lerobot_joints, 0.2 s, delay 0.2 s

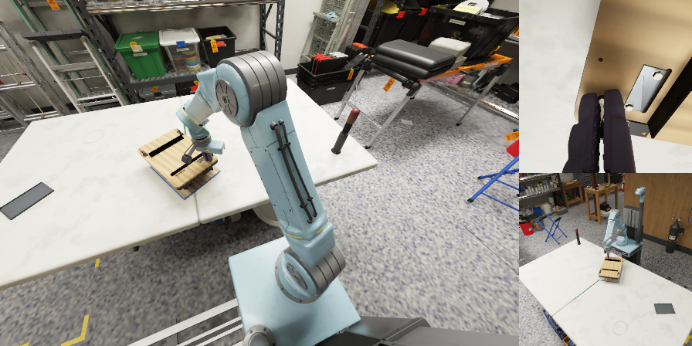R joints -18 31 6 99 -20 59 42, 535 191 109, 0 0 -100, 52 85 0, 4. Torso joints 399. Base. Camera 11 159 620, 59 -21 -78, -34 -94 0
{"j1.pos": -17.6, "j2.pos": 30.8, "j3.pos": 6.3, "j4.pos": 99.2, "j5.pos": -20.4, "j6.pos": 59.1, "j7.pos": 41.5, "grip.pos": 6, "t1.pos": 398.6, "forward.pos": 0.0, "left.pos": 0.0, "turn_left.pos": 0.0}

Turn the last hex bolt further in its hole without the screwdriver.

{"j1.pos": -17.7, "j2.pos": 30.8, "j3.pos": 5.9, "j4.pos": 99.1, "j5.pos": -19.6, "j6.pos": 58.7, "j7.pos": 43.5, "grip.pos": 1, "t1.pos": 398.6, "forward.pos": -0.1, "left.pos": 0.2, "turn_left.pos": 0.0}
